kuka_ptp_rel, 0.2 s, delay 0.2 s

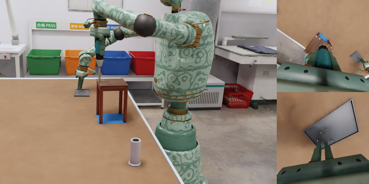R joints 86 41 -114 68 -112 60 -141, 574 -354 30, 16 -7 -98, 38 92 0, 12. L joints 108 36 -85 96 -124 125 44, 490 168 353, 0 0 -100, 46 -89 0, 34. Torso joints 330. Base. Camera 620 1620 588, -21 -94 -28, -98 21 5

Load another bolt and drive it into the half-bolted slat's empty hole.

R: PTP_REL {A1 -0.54, A2 -0.40, A3 0.13, A4 -0.89, A5 0.28, A6 -0.38, A7 -0.31}
L: GRIP(0.0)
